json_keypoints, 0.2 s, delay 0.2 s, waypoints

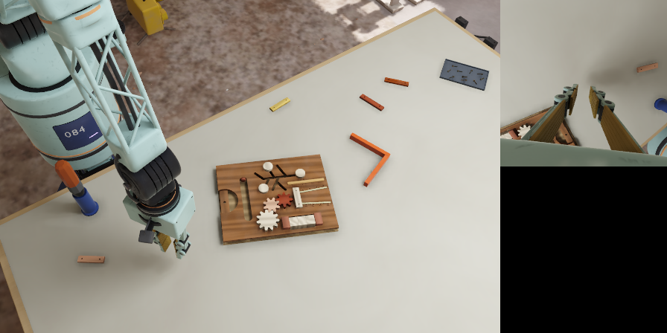R 623 59 101, -1 -3 -100, -84 -54 3, 32. Base. Camera 1094 -7 1103, -47 29 -83, 54 84 -1
{"arm": {"points": [624.7, 62.5, 220.9, 645.1, 72.9, 100.3, 601.6, 44.6, 101.6]}, "base": [0.0, 0.0, 0.000]}

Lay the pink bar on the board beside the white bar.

{"arm": {"points": [618.1, 5.9, 218.0, 640.6, 16.2, 97.7, 594.8, -8.2, 98.2]}, "base": [0.0, -0.1, 0.000]}
